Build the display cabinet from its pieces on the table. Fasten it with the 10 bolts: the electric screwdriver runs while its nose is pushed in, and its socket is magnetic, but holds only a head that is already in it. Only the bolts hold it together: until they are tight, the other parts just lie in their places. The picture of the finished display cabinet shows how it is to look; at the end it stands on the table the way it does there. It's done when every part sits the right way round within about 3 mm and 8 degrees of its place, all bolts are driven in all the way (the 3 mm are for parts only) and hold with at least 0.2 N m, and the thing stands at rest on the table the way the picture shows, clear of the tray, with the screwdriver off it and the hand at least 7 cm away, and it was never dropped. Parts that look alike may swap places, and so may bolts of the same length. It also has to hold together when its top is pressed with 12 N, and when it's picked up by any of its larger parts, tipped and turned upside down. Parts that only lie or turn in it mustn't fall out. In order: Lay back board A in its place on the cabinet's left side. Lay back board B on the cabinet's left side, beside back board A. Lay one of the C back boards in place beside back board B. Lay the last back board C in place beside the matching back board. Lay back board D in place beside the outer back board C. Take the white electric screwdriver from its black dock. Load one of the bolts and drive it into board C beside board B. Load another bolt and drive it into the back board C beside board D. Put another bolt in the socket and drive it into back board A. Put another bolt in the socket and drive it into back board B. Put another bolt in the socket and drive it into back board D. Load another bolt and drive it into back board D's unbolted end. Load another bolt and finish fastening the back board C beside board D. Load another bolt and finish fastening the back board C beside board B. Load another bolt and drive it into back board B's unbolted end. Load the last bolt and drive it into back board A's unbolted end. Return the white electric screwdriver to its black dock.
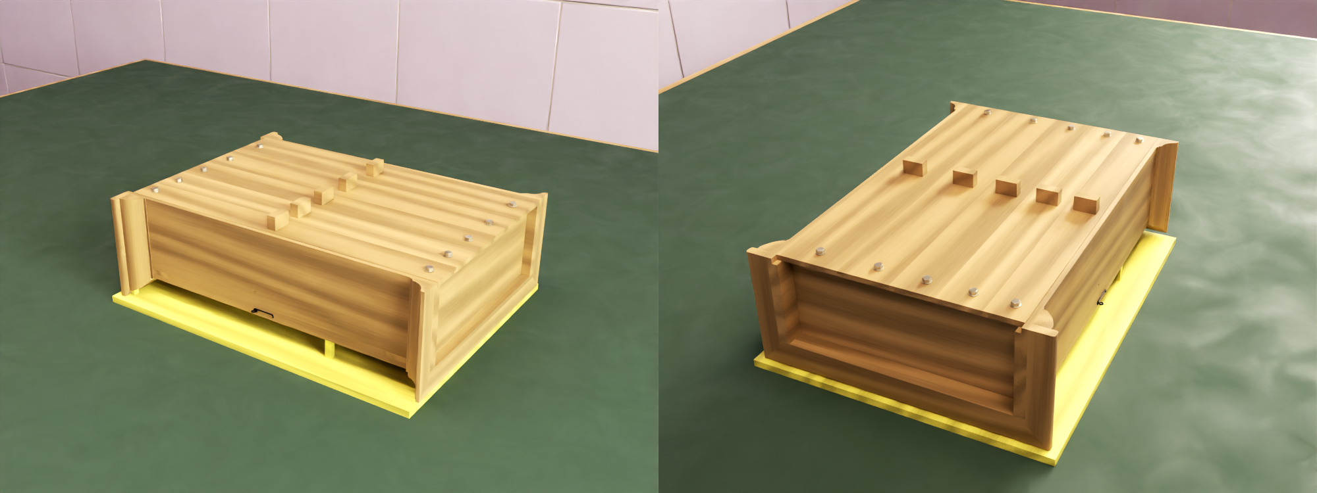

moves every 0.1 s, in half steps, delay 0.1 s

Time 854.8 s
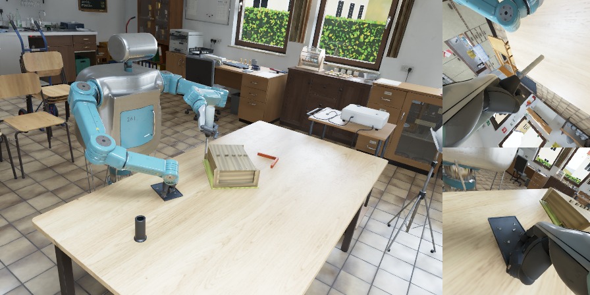C524 R455709572474597503531505595004t517534607i518561608m506543574e400636529 L512623565591530472537470588000t537435602i519466573m506466572e505613663

R500508500
R499506502
R499506502
R499506502
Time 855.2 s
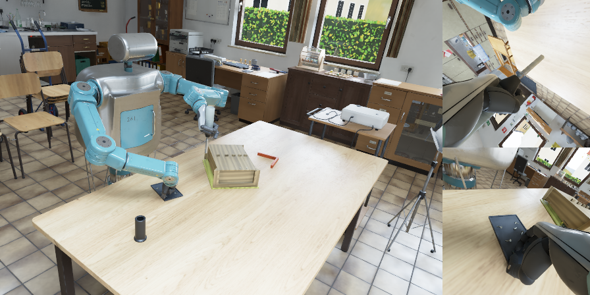C524 R455711572474597503531505595004t517534607i518561608m506543574e400637530 L512623565591530472537470588000t537435602i519466573m506466572e505613663

Lm500492481
R500502500
R500504500
hold
R500500500i499500501
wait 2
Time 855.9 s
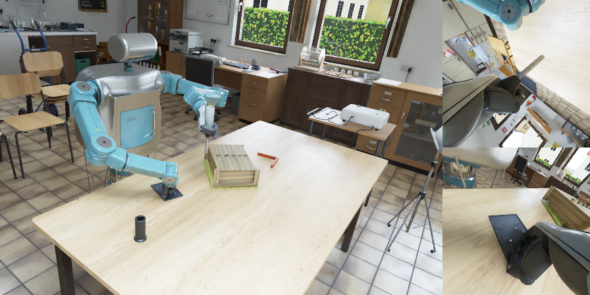C524 R455711572474597503531505595003t517534607i518560608m506543574e400637530 L512623565591530472537470588000t537435602i519466573m505466572e505613663

Lm501492482
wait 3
Rt500505499i500495500 Lt497494497
R501502498
R501504498t500504500i500495500
Ri500495500
Ri500496500
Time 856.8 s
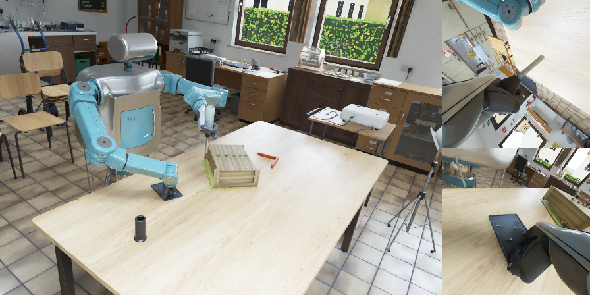C524 R455712572474597503531505595000t517538606i519555607m506543574e400637530 L512623565591530472537470588000t537435602i519466573m505466572e505613663

Rt500501500i500497500
Rt500503500
Rt500499500i500499500
Rt500502499i500498499m500500498 Lm502492481
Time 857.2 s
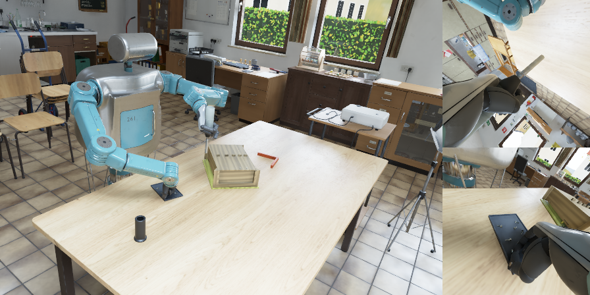C524 R455712572474597503531505595000t517539607i519552608m506543574e400637530 L512623565591530472537470588000t537435602i519466573m505466572e505613663

Rm500500497
R499498502i501497499m500500497
R499492502m500500497
R500484500m500500497 Lt497495496
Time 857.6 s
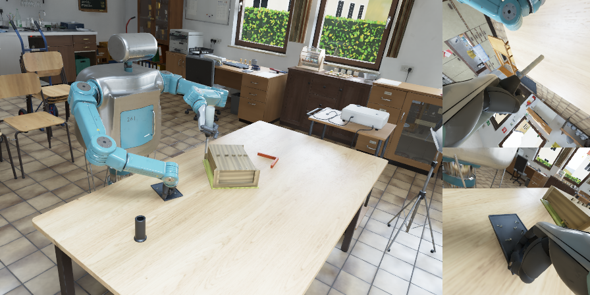C524 R455711572474597503531505595000t517539606i519552608m506543571e400637530 L512623565591530472537470588000t537435602i519466573m506466572e505613663

R500478500t501503498m500500497
R500480500m500500497 Lm501492481
Rm500501498
hold
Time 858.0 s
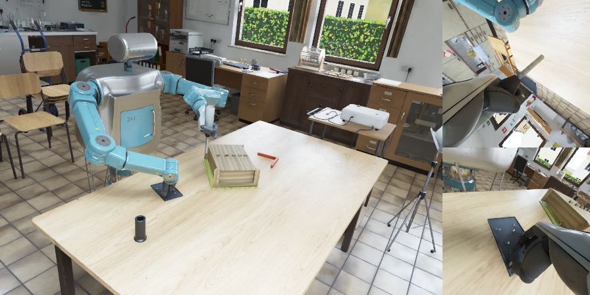C524 R455707572474597503531506595000t518539606i520552608m506544567e399635529 L512623565591530472537470588000t536434601i519466573m506466572e505613663

hold
hold
Rt500502499 Lt498496498
hold
hold
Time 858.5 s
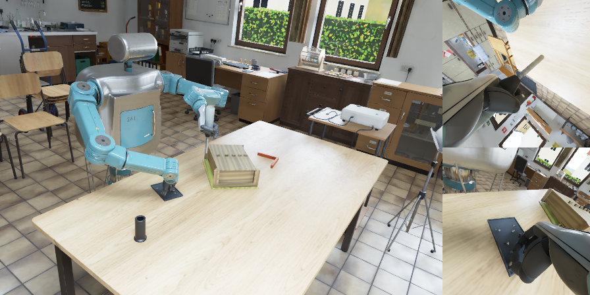C524 R455707572474597503531505595000t518539606i520552608m506544567e399635529 L512623565591530472537470588000t537434601i519466573m506466572e505613663

Lm500492481
R500498500
Lt498496499
hold
Ri500497498
hold
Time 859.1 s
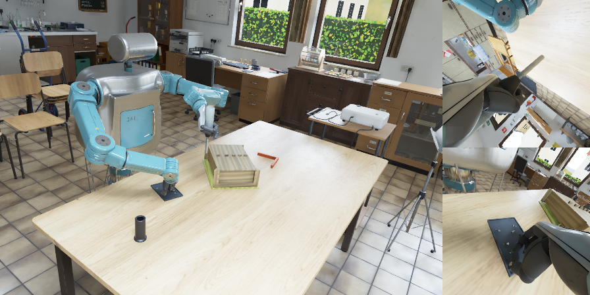C524 R455707572474597503531505595000t518539606i520552608m506544567e399635529 L512623565591530472537470588000t537435602i519466573m505466572e505613663

Lt497495497
hold
hold
Lm501492482
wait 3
Rt501502499
hold
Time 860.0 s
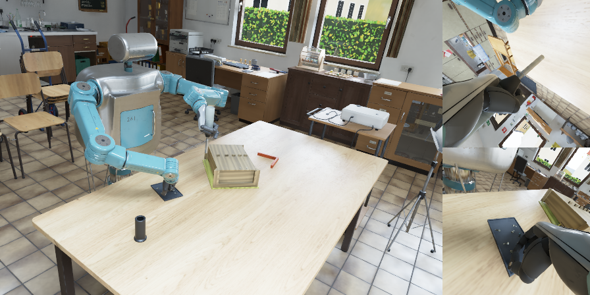C524 R455707572474597503531505595000t518539606i519552608m506544567e399635529 L512623565591530472537470588000t537435602i519466573m505466572e505613663

hold
hold
Lt497495497
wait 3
Lm502492481
Rt500502499
R505500504500506500500 L500498500i502490482
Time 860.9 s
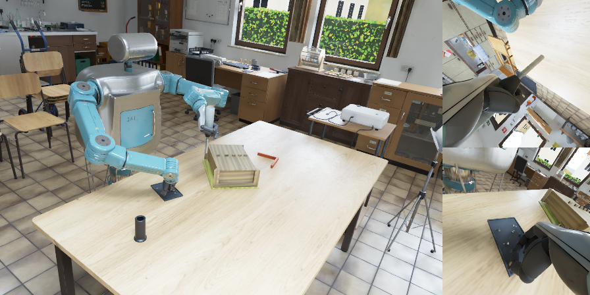C524 R455707572474597503531505595000t518539606i519552608m506544567e399635529 L512623565591530472537470588000t537435602i519466573m506466572e505613663

R510502508502512501500 L503498499
R515502511506520500500
R518502514509526499500 L500500500499502502500m501492481
R520502515509528499500 L498502499499504502500
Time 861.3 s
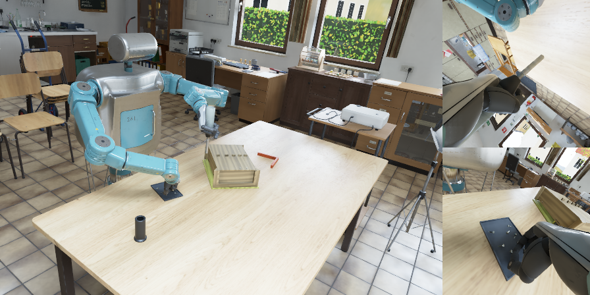C524 R458708575475596510544502590000t518539606i519552608m506544567e399637529 L513623564591530471538470588000t537435602i520466573m506466572e505613663

R522500516510528501500 L500502500502504501500
R525500514512528502500 L500502500502504501500
R525498514513526500500 L498504499499506502500
R523498514513526500500 L496504499499506502500
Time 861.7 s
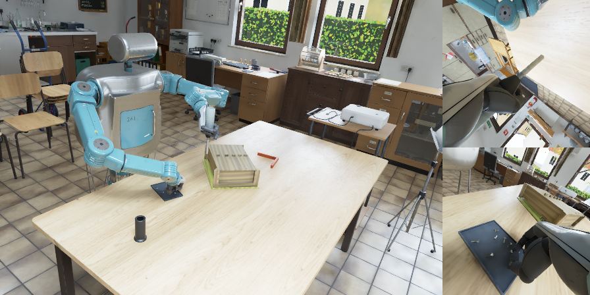C524 R463708578478595523562495579000t518539606i519552608m506544567e397640530 L513624564590530468541470586000t537435602i520466573m506466572e506613664

R522498511513526500500e496506501 L499504497500506500500
R522496509513526500500 L497504497502508501500
R522492509514526502500 L496504499501508503500i502491481m500492481
R522492509516526503500 L496504499499508502500
